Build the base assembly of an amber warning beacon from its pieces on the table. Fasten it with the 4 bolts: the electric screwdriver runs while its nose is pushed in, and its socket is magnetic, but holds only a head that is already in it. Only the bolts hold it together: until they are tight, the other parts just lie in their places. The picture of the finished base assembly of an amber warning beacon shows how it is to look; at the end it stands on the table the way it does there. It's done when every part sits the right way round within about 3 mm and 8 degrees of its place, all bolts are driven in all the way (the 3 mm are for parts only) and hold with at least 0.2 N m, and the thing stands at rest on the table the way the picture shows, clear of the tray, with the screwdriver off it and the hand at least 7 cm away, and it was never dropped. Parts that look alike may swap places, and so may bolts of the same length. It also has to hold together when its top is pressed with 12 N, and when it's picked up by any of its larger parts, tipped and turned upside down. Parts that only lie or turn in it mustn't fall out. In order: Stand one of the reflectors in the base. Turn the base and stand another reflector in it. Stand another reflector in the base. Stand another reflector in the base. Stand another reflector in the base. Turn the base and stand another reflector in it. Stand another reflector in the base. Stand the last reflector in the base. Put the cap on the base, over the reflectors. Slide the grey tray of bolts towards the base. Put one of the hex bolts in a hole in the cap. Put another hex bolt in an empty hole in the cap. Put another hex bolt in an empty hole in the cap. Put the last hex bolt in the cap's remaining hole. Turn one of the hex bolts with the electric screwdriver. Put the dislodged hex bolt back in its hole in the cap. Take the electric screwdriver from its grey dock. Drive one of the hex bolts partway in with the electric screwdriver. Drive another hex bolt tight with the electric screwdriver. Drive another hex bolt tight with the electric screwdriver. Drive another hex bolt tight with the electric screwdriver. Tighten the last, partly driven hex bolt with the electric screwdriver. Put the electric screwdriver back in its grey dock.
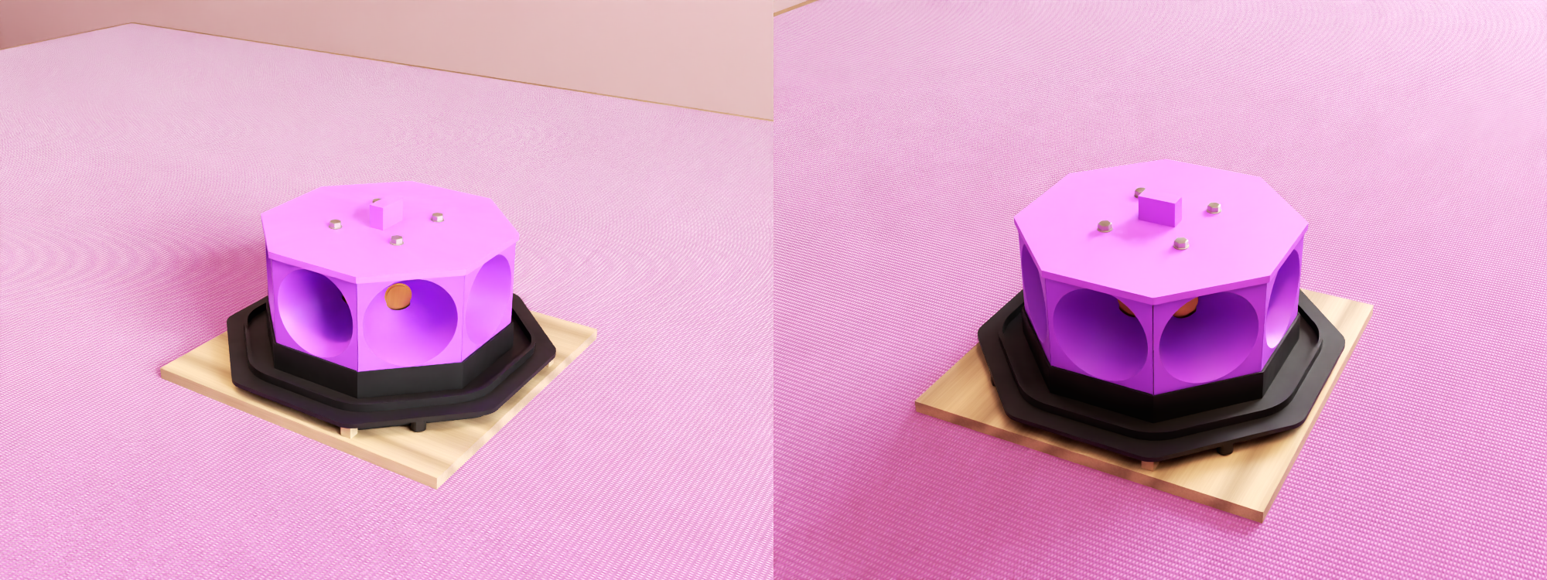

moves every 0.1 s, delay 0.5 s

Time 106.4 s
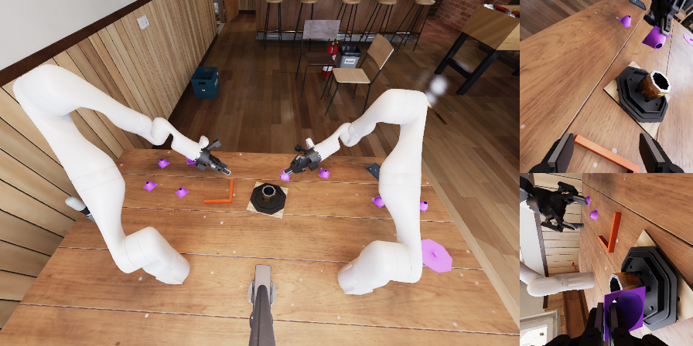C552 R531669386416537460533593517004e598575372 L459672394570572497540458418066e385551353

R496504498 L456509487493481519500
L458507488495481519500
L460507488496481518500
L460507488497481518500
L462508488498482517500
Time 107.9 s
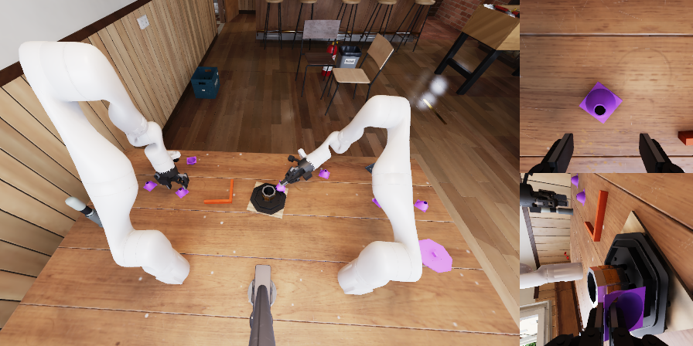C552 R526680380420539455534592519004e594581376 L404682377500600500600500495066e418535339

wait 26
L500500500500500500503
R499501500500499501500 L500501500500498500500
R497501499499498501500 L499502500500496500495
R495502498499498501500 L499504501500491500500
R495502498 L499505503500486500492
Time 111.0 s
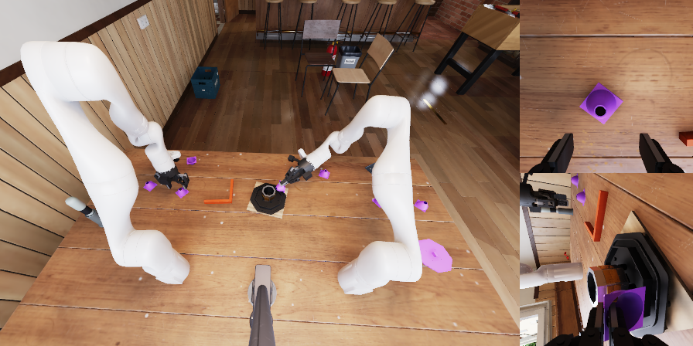C552 R526680380420539455534592519004e594581376 L404682377500600501600500494066e418535339

R497503499 L499506503500483500500
R498503499 L499506503500482500500
R498502499 L499507503500481500500
R498501499 L499508504500481500500
R498500499 L498507504500481500500
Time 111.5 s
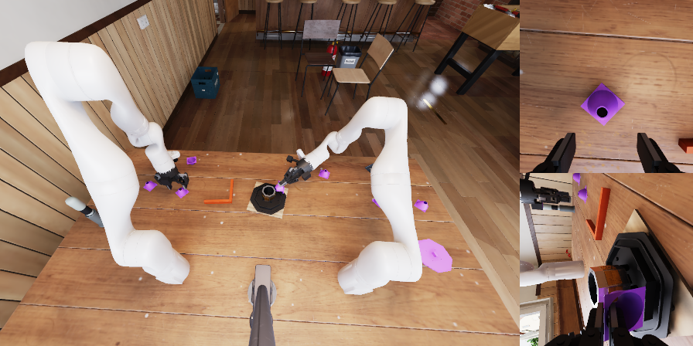C552 R525681380420538453533593519004e594583377 L404683378500600501600500504061e419536340

R498500499 L499507504500481500503
R499500499 L498507503500480500503
L499507503500481500495e509507510
R500501499 L499507504500482500500
L500508504500483500500
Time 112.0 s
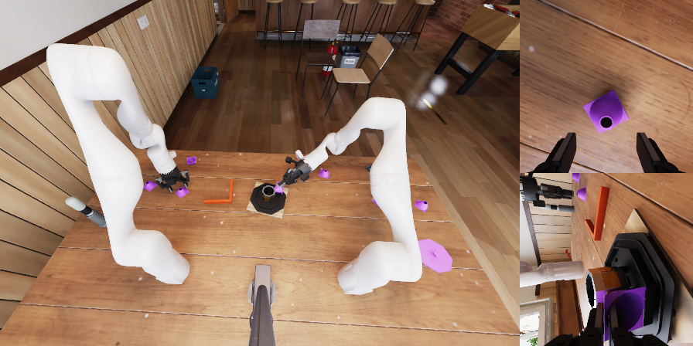C552 R524682379420538453533593519004e593583378 L403687380500600500593500537061e421538345

R500502500 L499508503500487500500
L499509501500491500500
R500501500 L499509500
R499501500501500499500 L500510499
R499500500501500498500 L500510500
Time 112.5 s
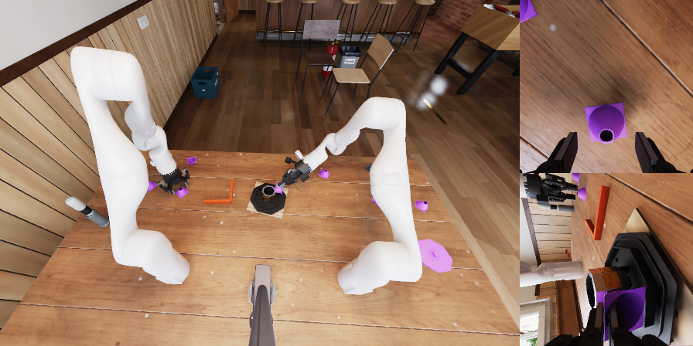C552 R523682379420538453533592520004e593583378 L402691381500600500574500567059e425542350

R499500499501500498500 L500509500
R500500499501500499500 L501507499
L500504500
hold
hold
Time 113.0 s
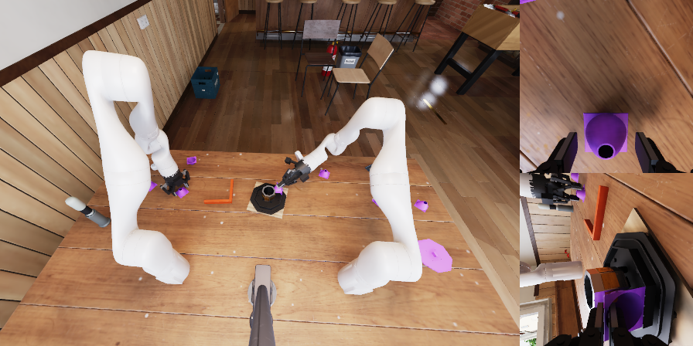C552 R523683379421539453533592520004e593583378 L402696382500600500566500575059e425545355

L501500500500500500483
hold
hold
hold
L500501500500500500491
hold
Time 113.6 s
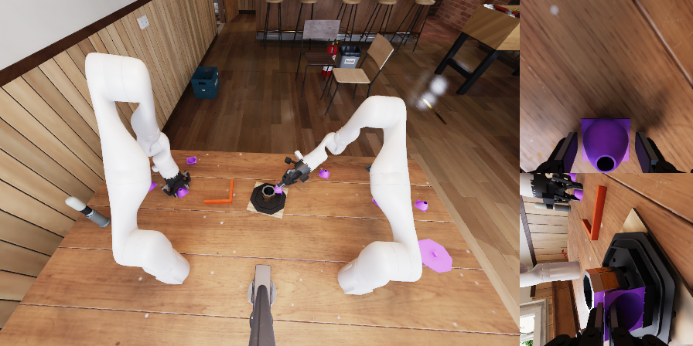C552 R523683379421541454535591521004e592582377 L402698382500600500566500575059e423547357

hold
L500501500500500500504
hold
hold
hold
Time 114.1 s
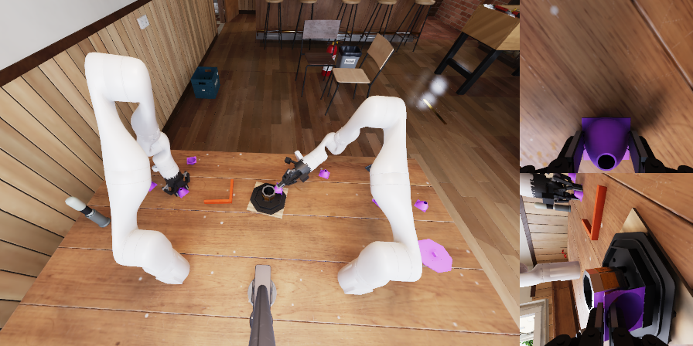C552 R523683379421541454535591521004e592582377 L402698382500600500566500575046e424547357

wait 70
R499500500500500500514
R499500500500500500510
hold
hold
hold
R501500500
R502500501
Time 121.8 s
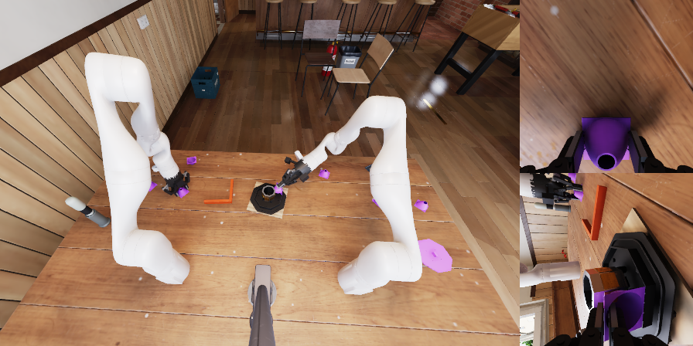C552 R523683379421541454535591521004e592582377 L402698382500600500566500575046e424547357

R505498503
R507496505500500500505
R512493507
R515489509501499499517
R514481509505498497500
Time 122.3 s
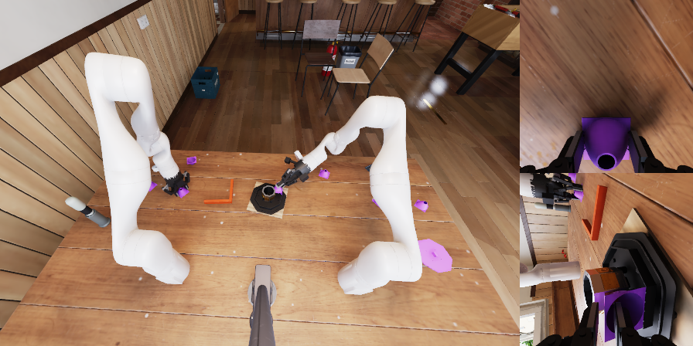C552 R523683379421541454535591521016e592582377 L402698382500600500566500575046e424547357

R506473505510497495523
R497467498515495492500
R490464494518493489518e471440456
R486469491521491487500
R485481491522490486500
